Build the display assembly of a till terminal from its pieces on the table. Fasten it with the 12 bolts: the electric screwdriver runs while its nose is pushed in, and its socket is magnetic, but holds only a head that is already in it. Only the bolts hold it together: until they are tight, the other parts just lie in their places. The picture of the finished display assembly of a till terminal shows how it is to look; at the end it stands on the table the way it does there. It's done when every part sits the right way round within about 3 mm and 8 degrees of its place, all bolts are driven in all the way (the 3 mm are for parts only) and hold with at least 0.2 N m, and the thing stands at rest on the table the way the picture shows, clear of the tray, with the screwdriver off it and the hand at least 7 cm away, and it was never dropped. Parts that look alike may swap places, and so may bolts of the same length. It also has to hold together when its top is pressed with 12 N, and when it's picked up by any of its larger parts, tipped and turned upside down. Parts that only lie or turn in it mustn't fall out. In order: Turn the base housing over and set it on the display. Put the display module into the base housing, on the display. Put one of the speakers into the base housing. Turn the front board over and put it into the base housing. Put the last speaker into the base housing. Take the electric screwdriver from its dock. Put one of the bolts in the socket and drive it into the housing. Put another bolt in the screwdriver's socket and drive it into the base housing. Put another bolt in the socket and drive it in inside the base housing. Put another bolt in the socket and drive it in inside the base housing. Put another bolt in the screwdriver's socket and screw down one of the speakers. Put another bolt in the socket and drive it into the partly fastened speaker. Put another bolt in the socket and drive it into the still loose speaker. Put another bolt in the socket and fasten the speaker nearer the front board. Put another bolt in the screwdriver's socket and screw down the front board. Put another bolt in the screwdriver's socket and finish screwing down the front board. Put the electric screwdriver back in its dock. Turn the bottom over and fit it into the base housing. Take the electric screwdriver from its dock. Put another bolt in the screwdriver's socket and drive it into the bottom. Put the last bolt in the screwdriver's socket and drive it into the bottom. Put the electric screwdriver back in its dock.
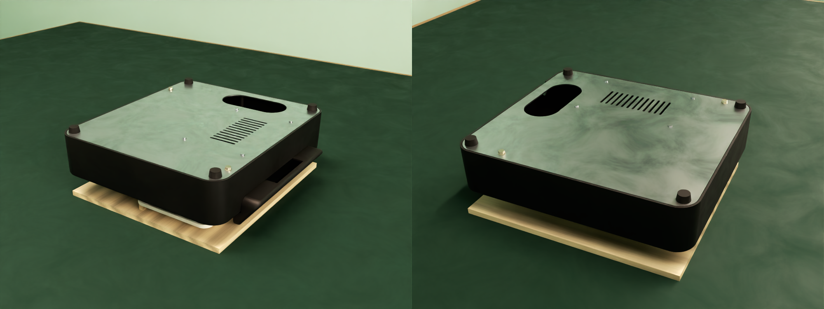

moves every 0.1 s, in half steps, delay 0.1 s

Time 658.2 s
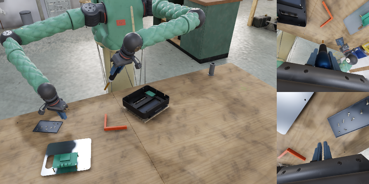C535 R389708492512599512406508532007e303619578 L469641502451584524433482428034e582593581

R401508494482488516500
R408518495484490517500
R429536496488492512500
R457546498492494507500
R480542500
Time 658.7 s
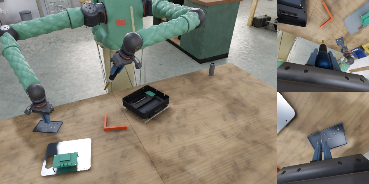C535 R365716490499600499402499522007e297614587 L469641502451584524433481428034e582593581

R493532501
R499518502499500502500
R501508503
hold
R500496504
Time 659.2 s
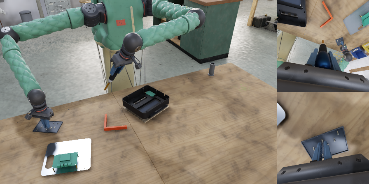C535 R363723490497600498402498521007e297616586 L469641502451584524433482428034e582593581

hold
hold
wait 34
R501498503
R499506502500502500500
R499510502500504500500
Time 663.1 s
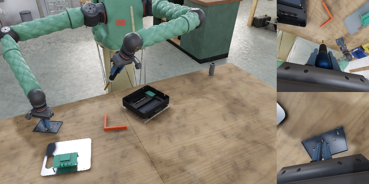C535 R363723490497600498402498521007e297616586 L469641502451584524433482428034e582593581

R502510501
R501508503
hold
R501498503
R501498503498500499493
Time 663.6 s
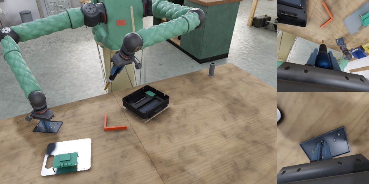C535 R363726490497600498403498523007e298617586 L469641502451584524433482428034e582593581

hold
hold
hold
hold
hold
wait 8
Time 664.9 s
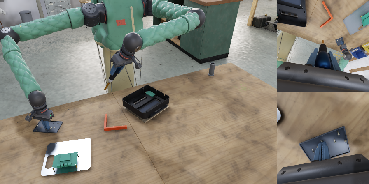C535 R363726490498600498403498523002e298616586 L469641502451584524433482428034e582593581

hold
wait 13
R502490501
R504470502500498500500
R513448506499494497500
R534436516495482491500
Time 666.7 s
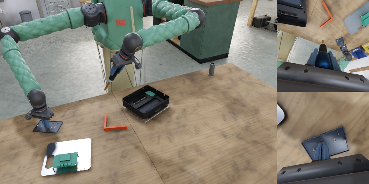C535 R364722490498600497402499522002e297616586 L469642502451584524433482428034e582593581

R560436528491470487500
R583452536485458480500
R596470540480450476500
R602478541478446477500
R602480541474446479500
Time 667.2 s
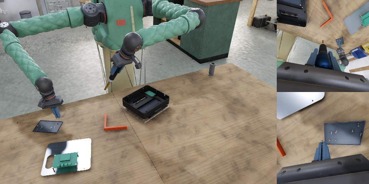C535 R387709499519597486404516479002e294610592 L469641502451584524433481428034e582593581

R601480540472450480500
R603478543470450479500
R599476544467450480500
R599478543464452483500 L499500506
R601480544461454484500 L489516510
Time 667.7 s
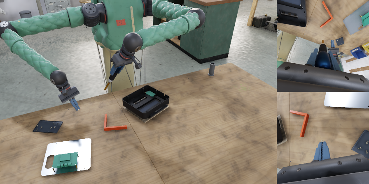C535 R414704510545585473428517432002e294610593 L469642502451584524433481428034e582594581

R596478540460456486500 L475534515
R593472536461460489500 L467546520
R581468529467468491500 L466550522
R559466516481482493500 L472542518
R535468505491492496500e512508479 L480526515499500502500
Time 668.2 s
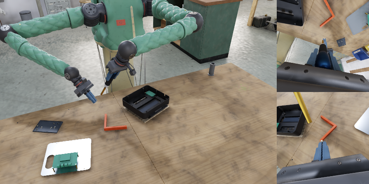C535 R435698518561572467454499411002e295614590 L461653506452584524433482428034e580598580

R520476500 L489512510
R512484499 L494506508
hold
R501496503
hold
hold
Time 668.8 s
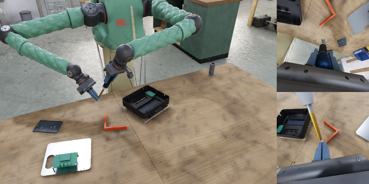C535 R438694517563570466455497411002e297614588 L459657507451584524433481428034e579601579

hold
hold
hold
L501496503
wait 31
R499492506499500497500
R497488507
R500488504499500497500
R504488502
R504488502
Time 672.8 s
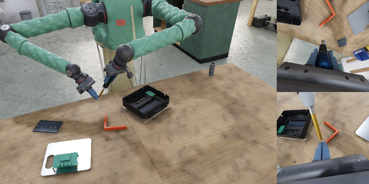C535 R438693518564569466455498411002e296613589 L458657507451584524433481428034e579601579

R505490503
R503492503
hold
R501494503
R502494501
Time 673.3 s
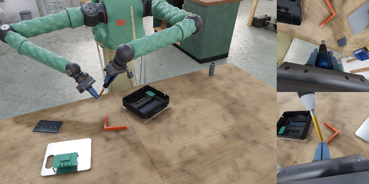C535 R438691518564569466455498411002e296613589 L459657507451584524433481428034e579601579

R504496500
hold
R505494504
L500496504500502500500
L501496503494514504500
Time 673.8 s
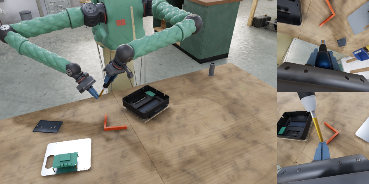C535 R439691518564569466455498411001e296613588 L459657507451584524433481429034e579601579

R501494503 L501496503485528509500
L503496503477540511500
L503496503472550513500
L503498503471554515500
L500498504471554515500
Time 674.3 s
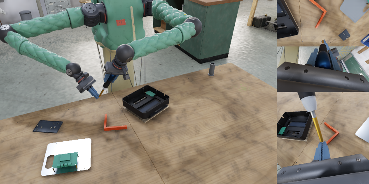C535 R439691517564569466455498411002e296613588 L458657507451584525416462461034e579606579

L500496504469552514500
L500496504469552514500
R503496503 L503496503471552515500
L503496503474548512500
L501496503478540510500
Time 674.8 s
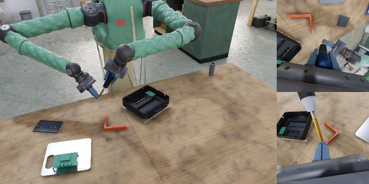C535 R439691517564569466455498411001e296613588 L458657506452584526418447522034e579613579

L501496503483530508500
L500496504491516505500
hold
hold
L501496503
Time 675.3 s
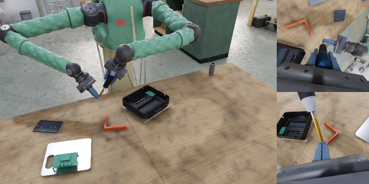C535 R439691517564569466455498411001e296613588 L458657506453584525425446538034e578615579

hold
hold
hold
hold
hold
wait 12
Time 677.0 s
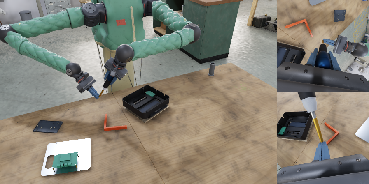C535 R439691517564568466455498411001e296613588 L458657506453584526425446537034e578615579

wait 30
R501498503500500500514
R501498503500500500508
hold
hold
hold
hold
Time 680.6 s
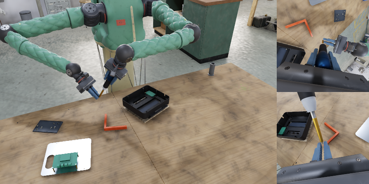C535 R439691517564568466455498411008e296613588 L458657506453584526425446537034e578615579

L503494503
L513482500
L528468497499500497500
L556470502494500489500
L584482508489500477500
L600492513486500474500
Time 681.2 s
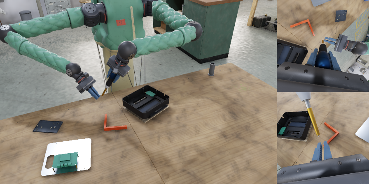C535 R439691517565568466455498411008e296613588 L467653506458588523421452539034e585608582

L603496515485500471500e543448522
Re504508491 L603500515486500469500
L602500512486500469500e535454525
Re503514493 L600510513485500471500
L598510512485500471500
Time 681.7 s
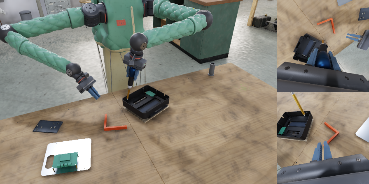C535 R439691518564569466455498411008e296614589 L492654509482598511412479543034e597597589

L572534511490500478500
L545556508495500487500
L522568504
L505566503
L500556504
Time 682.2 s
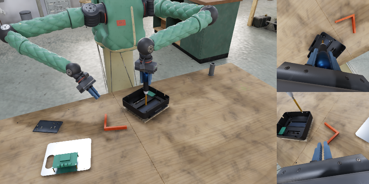C535 R439691517564569466455498411008e296613588 L509668510499600503410498544034e604597594

L500536504
L500520504
L500512504
hold
hold
